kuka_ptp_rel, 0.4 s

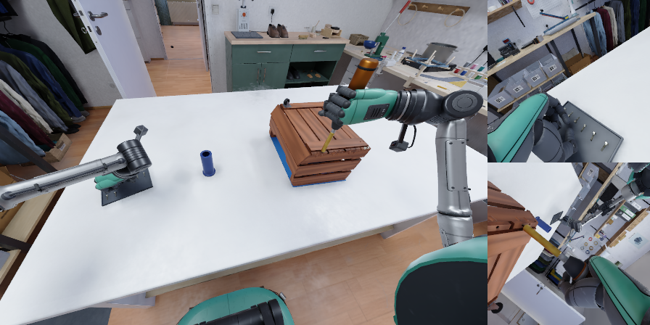R joints 12 39 33 117 105 -76 -134, 502 -324 1048, 96 27 -12, -28 95 -14, 0, tips 34 64 102, 20 39 66, 5 37 67, -10 34 62, -22 32 59. L joints 82 44 -92 97 37 -103 141, 560 273 783, 24 8 -97, -14 -98 -12, 1, tips 17 -35 107, 18 -59 108, 7 -44 74, -10 -40 66, -21 -39 59. Torso joints 198. Base. Head -14 37. Camera 162 -21 1243, 65 -19 -74, -23 -97 4

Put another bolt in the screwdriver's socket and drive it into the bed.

R: PTP_REL {A1 -0.29, A2 -0.35, A3 0.00, A4 -0.14, A5 -0.10, A6 -0.05, A7 -0.53}
L: PTP_REL {A1 0.00, A2 -0.05, A3 0.00, A4 -0.06, A5 -0.01, A6 0.01, A7 -0.01}
